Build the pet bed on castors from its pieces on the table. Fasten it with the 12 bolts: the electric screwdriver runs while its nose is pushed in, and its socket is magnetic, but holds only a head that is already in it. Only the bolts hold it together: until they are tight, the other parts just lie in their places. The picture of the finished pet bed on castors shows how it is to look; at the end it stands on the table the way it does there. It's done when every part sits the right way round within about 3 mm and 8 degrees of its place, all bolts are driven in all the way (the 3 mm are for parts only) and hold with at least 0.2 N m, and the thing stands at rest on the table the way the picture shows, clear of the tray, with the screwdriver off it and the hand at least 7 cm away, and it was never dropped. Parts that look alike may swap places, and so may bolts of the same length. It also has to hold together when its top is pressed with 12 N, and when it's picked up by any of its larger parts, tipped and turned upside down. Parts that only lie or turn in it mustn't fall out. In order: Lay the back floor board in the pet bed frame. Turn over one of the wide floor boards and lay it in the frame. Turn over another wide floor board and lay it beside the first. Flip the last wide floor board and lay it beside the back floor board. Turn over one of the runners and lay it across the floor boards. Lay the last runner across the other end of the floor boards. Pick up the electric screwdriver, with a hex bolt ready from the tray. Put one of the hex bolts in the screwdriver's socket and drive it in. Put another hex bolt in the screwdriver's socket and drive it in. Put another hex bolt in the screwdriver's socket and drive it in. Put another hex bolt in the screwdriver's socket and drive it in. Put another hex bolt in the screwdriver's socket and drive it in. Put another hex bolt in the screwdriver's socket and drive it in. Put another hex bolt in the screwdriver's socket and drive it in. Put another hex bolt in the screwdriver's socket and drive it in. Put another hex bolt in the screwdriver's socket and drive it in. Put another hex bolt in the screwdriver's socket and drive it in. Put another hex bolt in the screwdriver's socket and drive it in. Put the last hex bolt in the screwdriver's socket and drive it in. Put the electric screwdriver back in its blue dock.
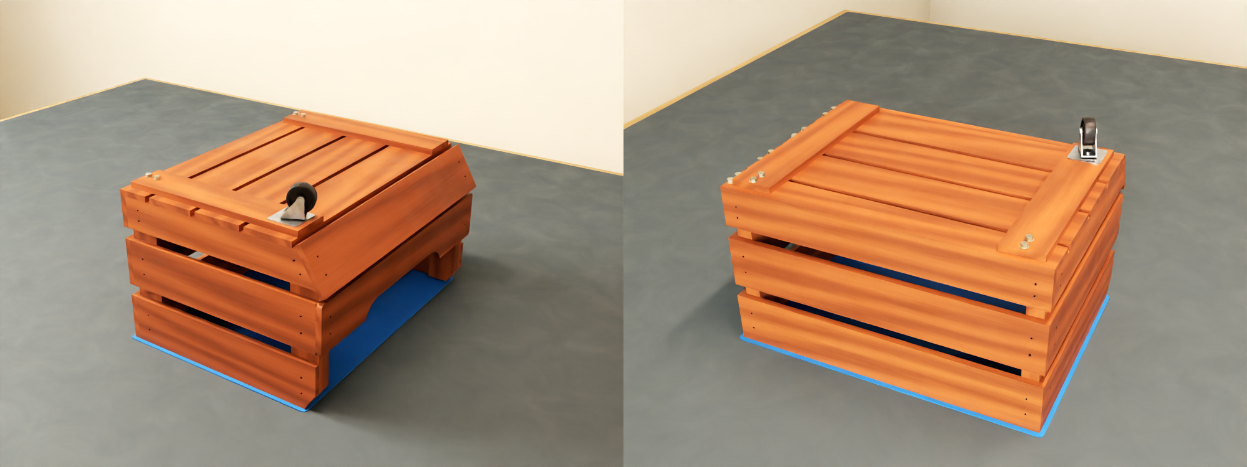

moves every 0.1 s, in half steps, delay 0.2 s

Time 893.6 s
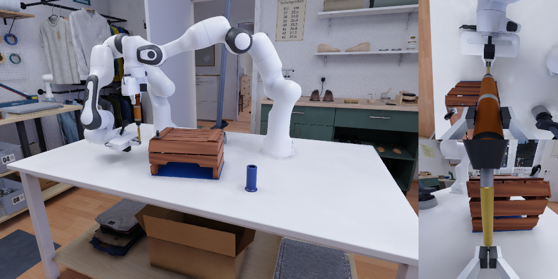C517 R411593545597509478478500403002e377477598 L412544545497600500517501599031e532475557

L504508500
R500496500 L504506500
R500496500500500500505 L502502500
L500500500
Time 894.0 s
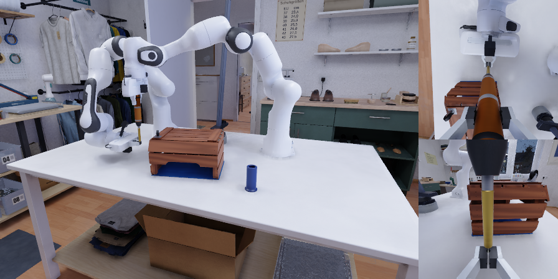C517 R412593545597504478478500403003e376479597 L412544545496600500517501599031e532474557

R500498500 L498500500
hold
hold
hold
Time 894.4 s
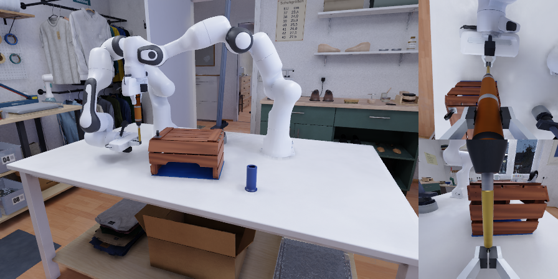C517 R412593545597504478478500403002e376479597 L412543545497600500517501599031e532475557

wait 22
R500498500500500500516
hold
hold
L500500498
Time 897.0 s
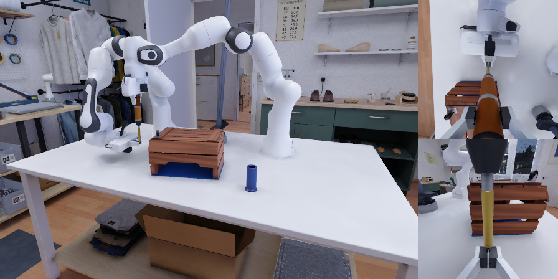C517 R412593545597504478478500403008e376479597 L412543545497600500517501599031e532475557

hold
L498486502
L500478500
R492500502 L500466500
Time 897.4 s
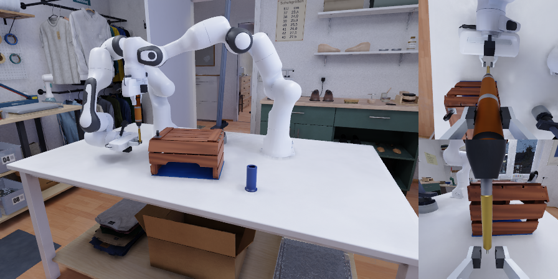C517 R412592545597504478478500403018e376479597 L412544545497600500517501599031e532475557

R480500505 L502456498
R463500510500506502500 L518444497
R447500515502512508496 L538428494
R427500524505522516500 L558424493
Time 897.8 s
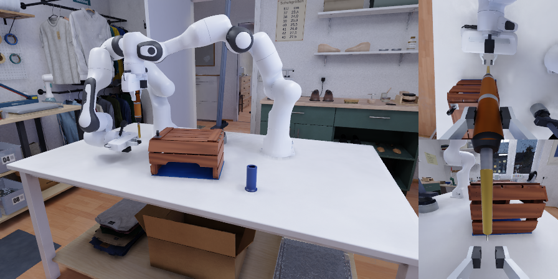C517 R409592546597504477477500403018e375479599 L412537545497600500517501599031e534472557

R414502531509532523500 L572434492
R402506538512542527496 L582446493
R402508540514544529500 L588450491
R402510544518546529500 L592456490
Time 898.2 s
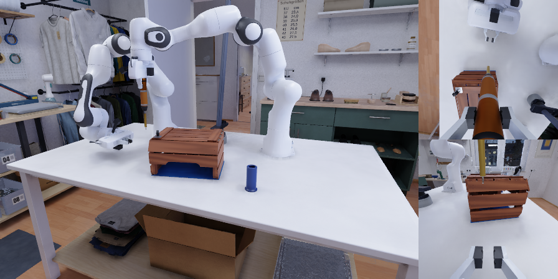C517 R393593551590518460459500409010e377471607 L425522544496600500517501599031e548462559

R405510548522548527500 L594462492
R405512554526550527500 L596468492
R407512558530550526500 L596472490
R414510563532550524503 L598476490
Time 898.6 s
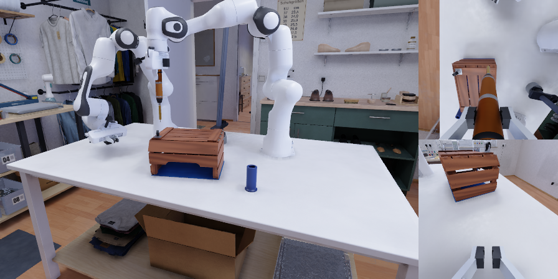C517 R372595561565541436430500429010e384464616 L445514542496600500517501599031e567453563

R420510567533552520500 L597480488
R428512574535552518500 L597484488
R437512580539552514496 L599488488e589498517
R443512586539552510500 L599490488
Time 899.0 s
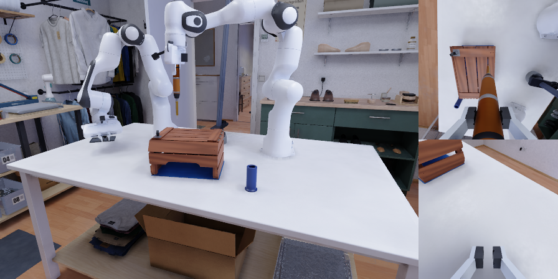C517 R354597575531564430408501460013e391458622 L466510540496600500517501599031e587450568

R449512589541552508500 L599494488
R460514597540552504500 L600502490
R466514600540552500500 L599510488
R474516604540552496500 L591522488
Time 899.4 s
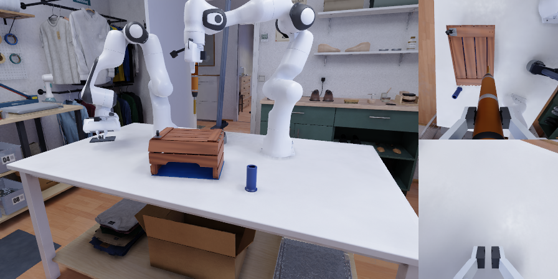C517 R342599594502583445400501498008e395456625 L487509538496600500517501599031e606453573

R480514605540550492500 L579536489
R486516607537548488500 L556542493
R490518607535548486500 L530536496
R494520605531546486500 L510522499
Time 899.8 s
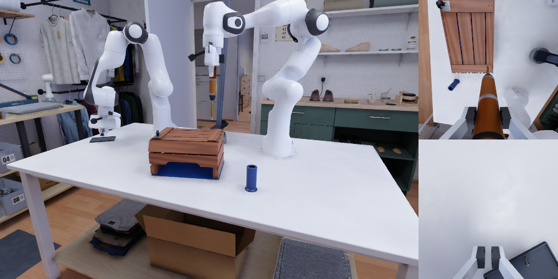C517 R337602617490595471406501535008e393457625 L505515535496600500517501599031e620458578

R496520600529544484500
R497520580523536485500
R499520550515522489500
R499516524508510496500 L500498500
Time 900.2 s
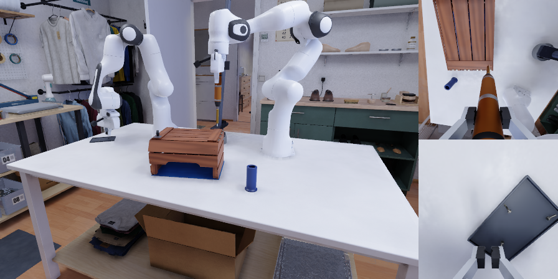C517 R335606638497600495424501565008e387460624 L508519535497600500517501599031e621458578

R501508510504504500500
hold
hold
hold
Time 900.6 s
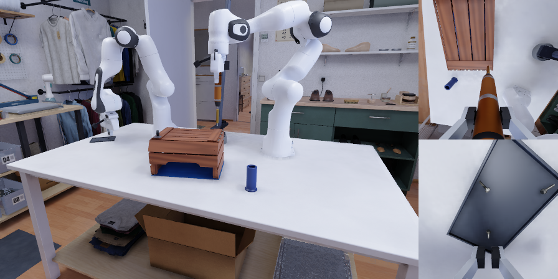C517 R335609643500600500429500571008e384462622 L508519535497600500517501599031e621458578

hold
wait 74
R500506500500498500500 L502500500
R500516500500496500500e480510505 L502506500
R500522500500496500500 L502510500
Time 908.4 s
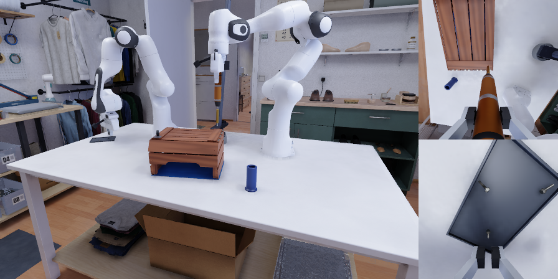C517 R335609643500600500428500570008e384462622 L508519535497600500517501599031e621458578

R500520500500496500500 L502512502
R498514500 L502512502
R500508500 L500508500
R500504500 L500506500
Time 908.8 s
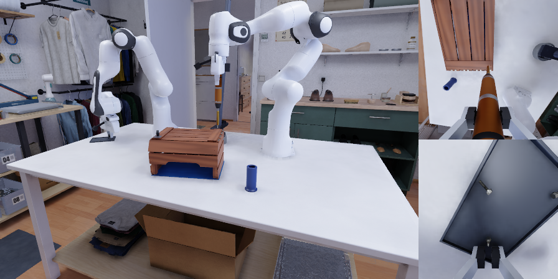C517 R335613643500600500427500568008e379465623 L508522535497600500517501599031e621458578

R500504500 L502506500
L502504500
R500502500 L500502500
R500502500 L498502500
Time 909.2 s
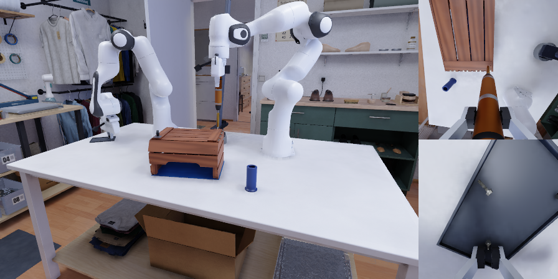C517 R335614643500600500427500568008e378466623 L508524535497600500517501599031e621458578

L500504500
hold
R500500500500500500497 L500504500
hold
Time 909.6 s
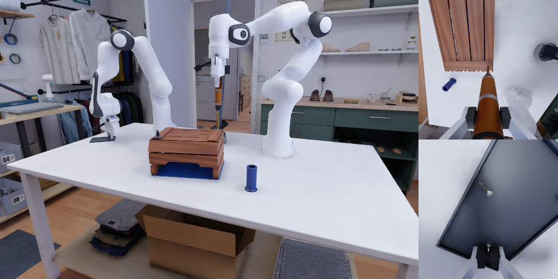C517 R335614643500600500427500568008e378466623 L508524535497600500517501599031e621458578

hold
R500498500500500500497
hold
R500500500
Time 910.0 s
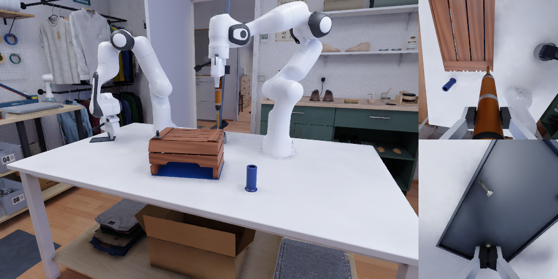C517 R335614643500600500427500568002e378466623 L508524535497600500517501599031e621458578

R500502500500500500505
hold
hold
hold
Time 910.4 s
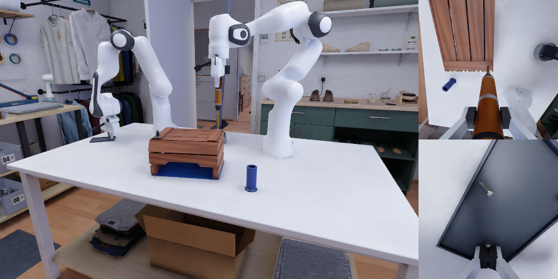C517 R335615643500600500427500568002e378466623 L508524535497600500517501599031e621458578

hold
hold
hold
hold
hold
L500504500
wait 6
R500496500 L500502500
R500490500 L500496500
R498480494498498500500 L500494500
R499470480496492502500 L500494500
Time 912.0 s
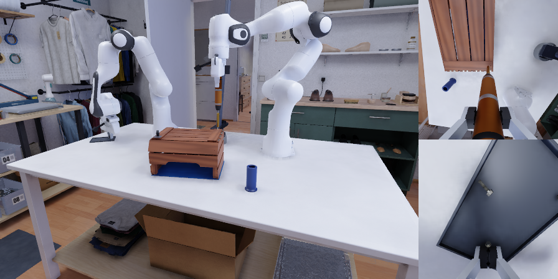C517 R335614643500600500427500568002e379465623 L508524535497600500517500599031e621458578

R495464458492486506500
R494464428489476511500 L500500500
R494466408483470511500 L500502500
R496470400479466511500 L500504500
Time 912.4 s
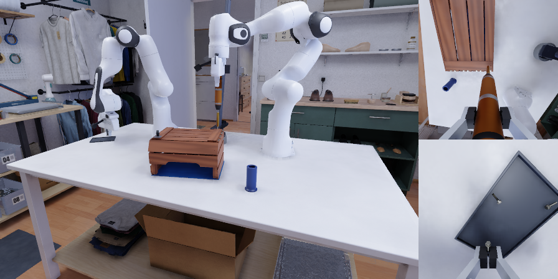C517 R334607634495600494420500560002e387460624 L508523535497600500517501599031e621458578

R498474398477464511500 L500502500
R504476396475462512500 L500502500
R512478397473460510500 L500502500
R518480399470458506500
